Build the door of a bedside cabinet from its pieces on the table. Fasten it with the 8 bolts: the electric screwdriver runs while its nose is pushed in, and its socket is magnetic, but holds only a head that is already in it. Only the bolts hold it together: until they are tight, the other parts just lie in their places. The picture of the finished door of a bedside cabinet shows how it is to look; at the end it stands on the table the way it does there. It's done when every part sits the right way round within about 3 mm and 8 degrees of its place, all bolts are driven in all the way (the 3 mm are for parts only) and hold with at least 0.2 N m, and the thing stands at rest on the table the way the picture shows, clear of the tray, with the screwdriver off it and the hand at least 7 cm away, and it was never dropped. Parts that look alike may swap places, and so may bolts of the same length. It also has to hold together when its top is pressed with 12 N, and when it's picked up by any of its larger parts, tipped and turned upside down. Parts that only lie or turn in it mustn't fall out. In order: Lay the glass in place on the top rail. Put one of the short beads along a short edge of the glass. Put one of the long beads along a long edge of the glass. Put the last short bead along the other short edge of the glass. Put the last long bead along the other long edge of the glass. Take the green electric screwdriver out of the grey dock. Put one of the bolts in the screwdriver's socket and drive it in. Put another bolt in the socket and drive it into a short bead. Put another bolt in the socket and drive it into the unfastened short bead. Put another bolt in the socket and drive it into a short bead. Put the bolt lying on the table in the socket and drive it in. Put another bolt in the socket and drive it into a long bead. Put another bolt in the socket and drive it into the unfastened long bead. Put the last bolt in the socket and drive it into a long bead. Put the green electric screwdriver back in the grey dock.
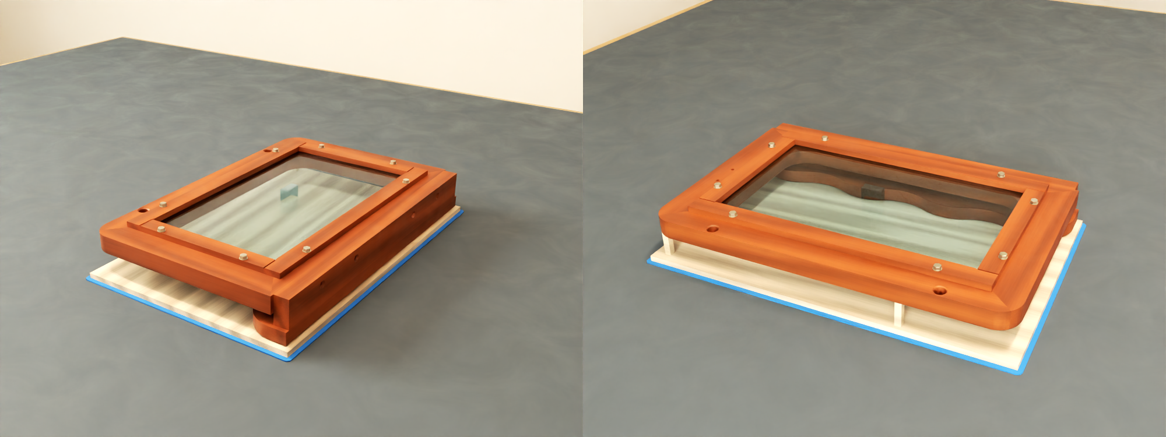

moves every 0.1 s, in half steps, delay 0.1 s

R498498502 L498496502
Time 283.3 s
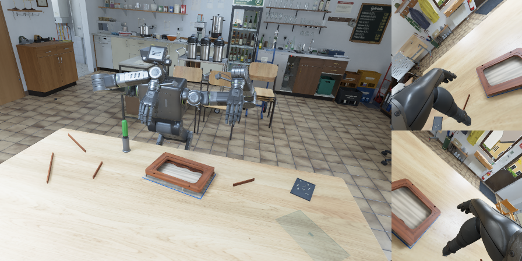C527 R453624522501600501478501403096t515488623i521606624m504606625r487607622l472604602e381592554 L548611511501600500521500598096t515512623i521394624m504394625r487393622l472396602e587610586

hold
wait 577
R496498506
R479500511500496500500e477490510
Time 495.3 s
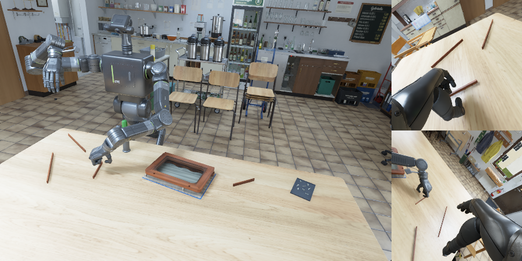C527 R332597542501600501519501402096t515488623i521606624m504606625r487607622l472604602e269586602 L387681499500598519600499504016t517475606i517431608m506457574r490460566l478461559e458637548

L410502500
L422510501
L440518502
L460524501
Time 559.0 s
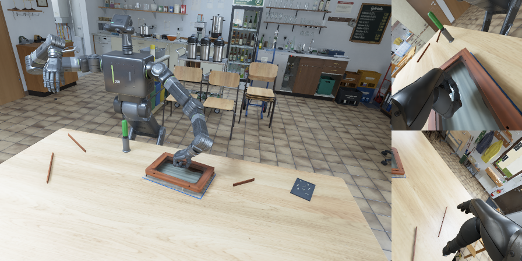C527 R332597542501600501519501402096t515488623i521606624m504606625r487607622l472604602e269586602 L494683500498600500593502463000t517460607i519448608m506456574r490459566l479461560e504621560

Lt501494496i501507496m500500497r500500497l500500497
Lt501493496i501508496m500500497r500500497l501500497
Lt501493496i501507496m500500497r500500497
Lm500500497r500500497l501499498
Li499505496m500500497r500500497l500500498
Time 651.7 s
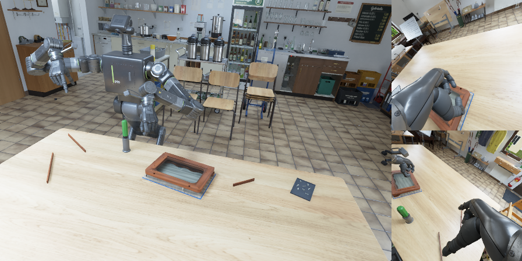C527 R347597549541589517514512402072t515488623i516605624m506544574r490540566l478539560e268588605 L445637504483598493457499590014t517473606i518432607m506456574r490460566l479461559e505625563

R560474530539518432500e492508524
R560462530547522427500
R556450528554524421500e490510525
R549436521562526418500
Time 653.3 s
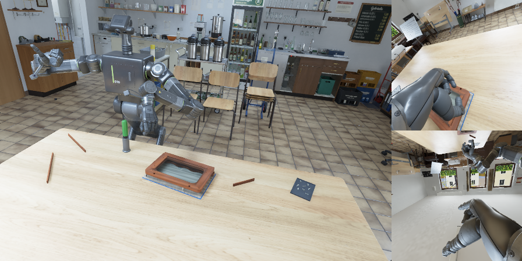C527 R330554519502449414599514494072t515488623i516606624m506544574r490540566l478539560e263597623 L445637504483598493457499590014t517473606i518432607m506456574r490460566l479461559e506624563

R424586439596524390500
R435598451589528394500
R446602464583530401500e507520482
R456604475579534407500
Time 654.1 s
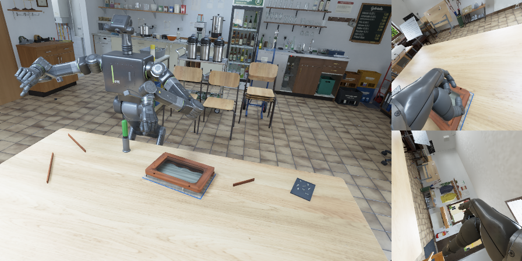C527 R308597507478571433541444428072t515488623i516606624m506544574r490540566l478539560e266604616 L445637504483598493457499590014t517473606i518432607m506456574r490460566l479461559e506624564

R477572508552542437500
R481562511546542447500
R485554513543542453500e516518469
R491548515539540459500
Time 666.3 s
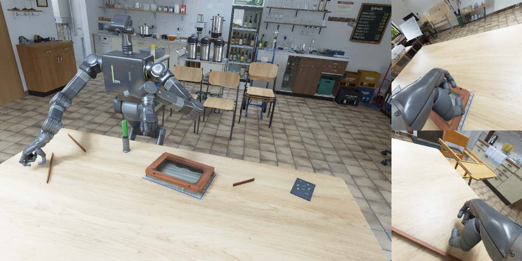C527 R310688494508598482408501462016t517526606i517568607m506543574r490540566l479539560e304637587 L445637504483598493457499590014t517473606i518432607m506456574r490460566l479461559e506624564

R507520509499500508500
R513518509
R519512511
R525508514
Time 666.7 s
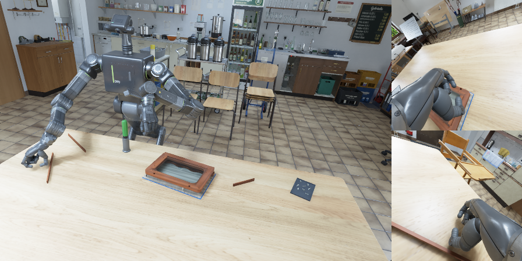C527 R312691495504598482408496461016t517526606i517568607m506543574r490540566l479539560e306639588 L445638504483598493457499590014t517473606i518432607m506456574r490460566l479461559e506624564

R531502516
R535500516
R539498519
R539498519e506506502
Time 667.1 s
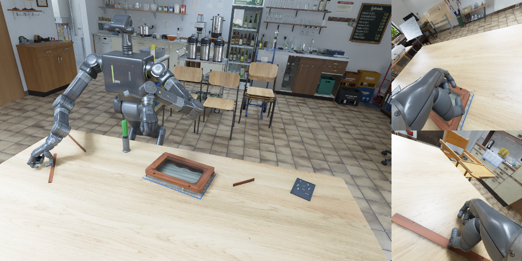C527 R318692497504598482408496462016t517526606i517568607m506543574r490540566l479539560e308641588 L445637504483598493457499590014t517473606i518432607m506456574r490460566l479461559e506624564

R535498518
R531496516
R523498512
R519500509
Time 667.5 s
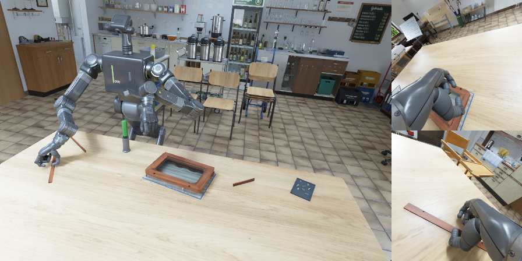C527 R324692500504598482408496462016t517526606i517568607m506543574r490540566l479539560e309642589 L445638504483598493457499590014t517473606i518432607m506456574r490460566l479461559e506624564

R512506505
R506508504
R502508502
R500508502
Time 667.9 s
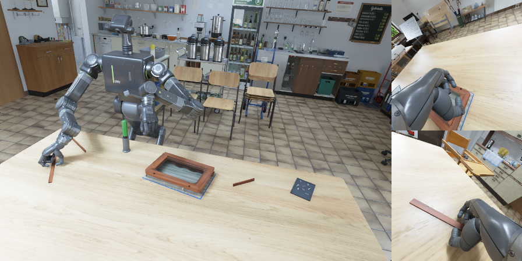C527 R327694501504598482408496462016t517526606i517568607m506543574r490540566l479539560e310643589 L445637504483598493457499590014t517473606i518432607m506456574r490460566l479461559e506624564

hold
hold
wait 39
R498500504t501504500i501496501
R498504504t500503499i500498499r500500499l500500499
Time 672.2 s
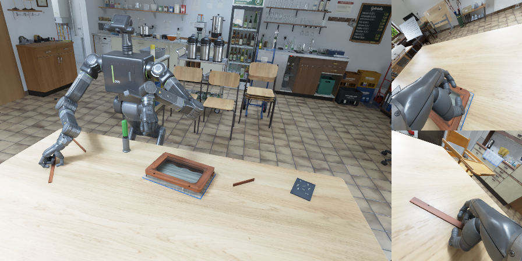C527 R327695501504598482408496462015t517526606i517568608m506543574r490540566l479539560e311643589 L445637504483598493457499590014t517473606i518432607m506456574r490460566l479461559e506624564

R498504504t501505498i501496498m500500497r500500497l500500497
Rt501507497i501494497l501500497
R498502502m500500497r500500497
Rt500505499m500500497r500500497l501501497
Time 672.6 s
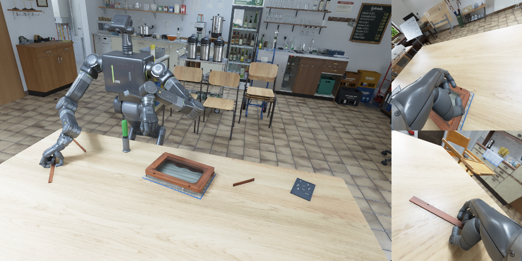C527 R327695501504598482408496462006t518532604i518563605m506543571r490540564l479539557e311643589 L445637504483598493457499590014t517473606i518432607m506456574r490460566l479461559e506624564

Rt500503500i500497500m500500497r500500497
Rt500504500i500496500m500500497r500500497
Rm500500497r500500497l500500498
Rt501505499i501494499m500500497l500500498
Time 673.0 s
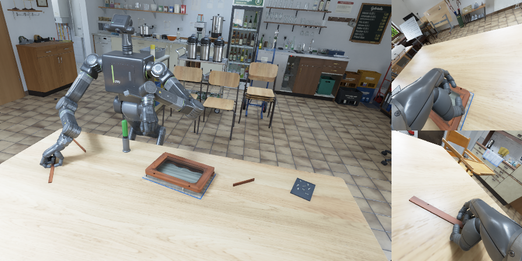C527 R327695501504598482408496462004t518534605i518562606m506543568r490540560l479540555e311643589 L445637504483598493457499590014t517473606i518432607m506456574r490460566l479461559e506624564

Rt501506498i501494498m500500497r500501497l500500498
Rm500500497l500501498
R498498502i501494497m500501498
R500490502r499501499
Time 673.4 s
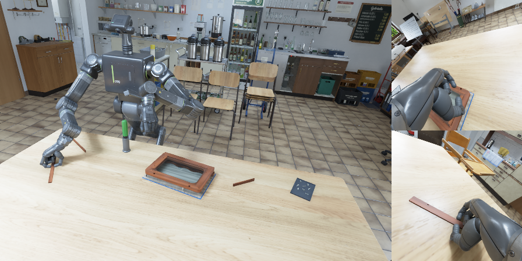C527 R327695501504598482408496462004t518534605i518561607m506543564r490541557l479541552e311643589 L445637504483598493457499590014t517473606i518432607m506456574r490460566l479461559e506624564

R500476502m500501499l500501499
R500456500t500507497i501493497m500501499r499502499
R498440500
R498428500e483478487
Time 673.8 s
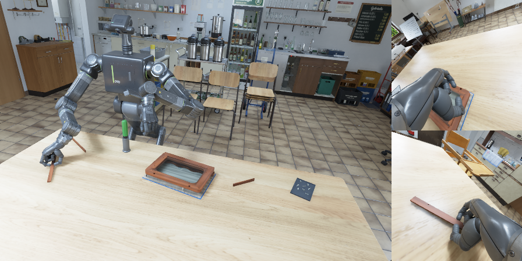C527 R327690501504598482408496462004t518534606i518561607m506545563r490542556l478542551e309642589 L445638504483598493457499590014t517473606i518432607m506456574r490460566l479461559e506624564

R496420500
R498418500
R498422500
R500432502
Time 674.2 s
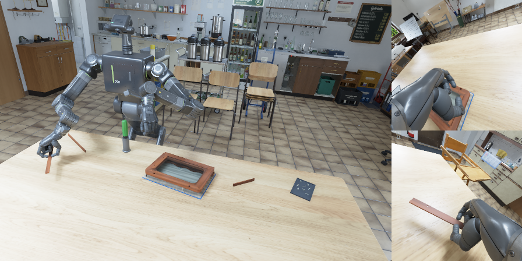C527 R326675501504598481408496462004t518534606i518561607m506545562r490543556l478542551e307637586 L445637504483598493457499590014t517473606i518432607m506456574r490460566l479461559e506624564

R500444504
R500456504
R500470504
R500482502
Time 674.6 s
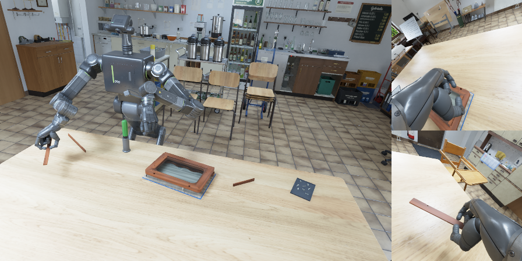C527 R327665501504598482408496462004t518534606i518561607m506545562r490543556l478542551e306635584 L445637504483598493457499590014t517473606i518432607m506456574r490460566l479461559e506624564

hold
hold
hold
hold
Ri501494497
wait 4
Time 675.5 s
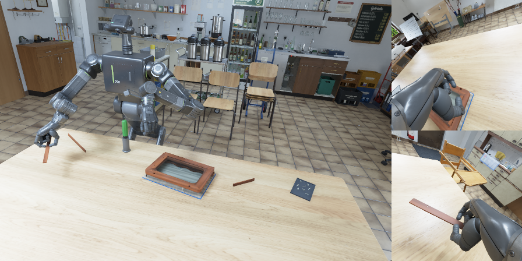C527 R327664501504598482408496462004t518534606i518561607m506545562r490543556l478542551e306635584 L445638504483598493457499590014t517473606i518432607m506456574r490460566l479461559e506624564

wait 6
Rt501507496
hold
hold
hold
hold
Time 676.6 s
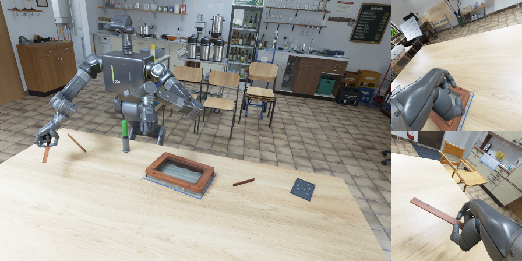C527 R327664501504598482408496462004t518534606i518561607m506545562r490543556l478542551e306635584 L445638504483598493457499590014t517473606i518432607m506456574r490460566l479461559e506624564

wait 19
Rt500507496
hold
hold
hold
hold
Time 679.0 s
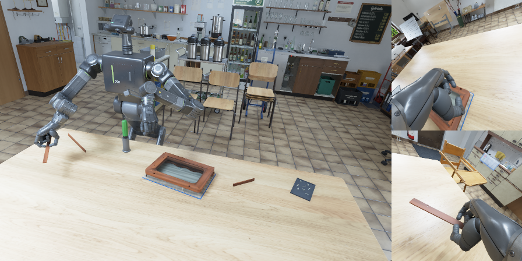C527 R327664501504598482408496462004t518534606i518561607m506545562r490543556l478542551e306635584 L445638504483598493457499590014t517473606i518432607m506456574r490460566l479461559e506624564

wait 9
Ri501494498
hold
hold
Ri501493497
hold
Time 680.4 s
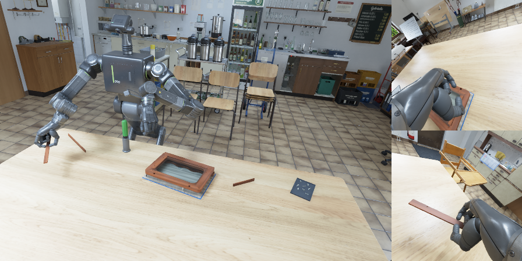C527 R327664501504598482408496462004t517534606i518561608m506545562r490543556l478542551e306635584 L445638504483598493457499590014t517473606i518432607m506456574r490460566l479461559e506624564

hold
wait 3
B498505500
B496513500
B493523500
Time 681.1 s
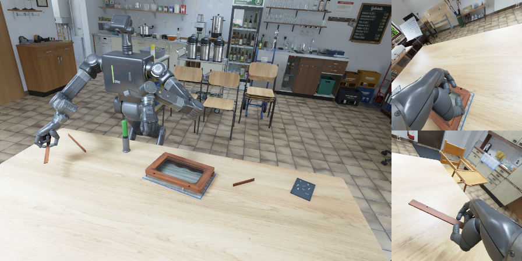C527 R328664501504598482408497462004t517534606i518561608m506545562r490543556l478542551e308635584 L446637504484598493457499590014t517473606i518432607m506456574r490460566l479461559e508624564

B490532500
Rt501507497 B487540500
R504496502 B485548500
B484553500
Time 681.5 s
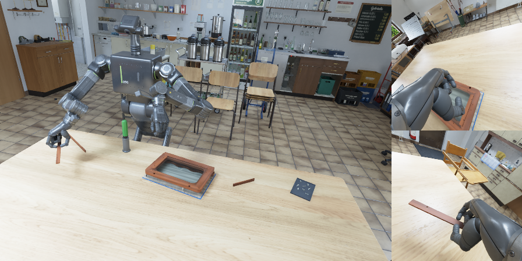C527 R346664503504598482408497462004t517534606i518561608m506545562r490543556l478542551e325635585 L464637505483598493457499590014t517473606i518432607m506456574r490460566l479461559e525624565

B482558500
B481561500
B480564500
B480564500
